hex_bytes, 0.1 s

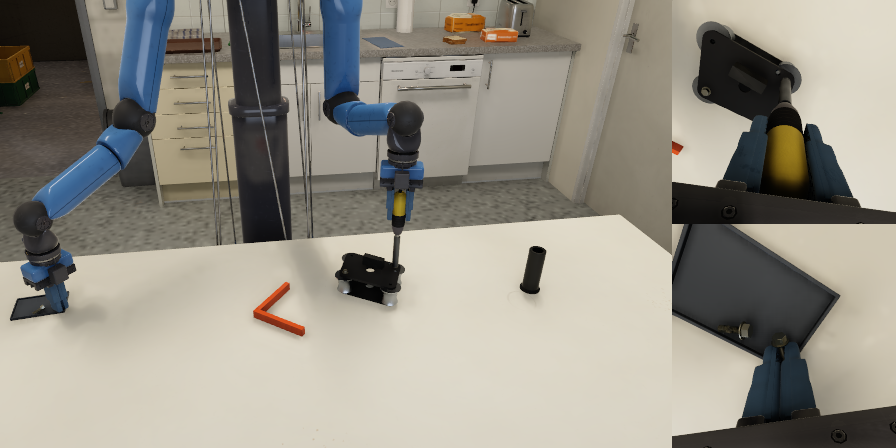R -632 783 1009, 0 100 0, 54 0 84, 5. L 149 602 1118, -1 100 -8, 99 0 -10, 31. Base. Camera 802, 0 49 87, 100 -1 0

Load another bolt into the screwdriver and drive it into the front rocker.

800800800800800800FFF7FF800806800800800FFF800800800
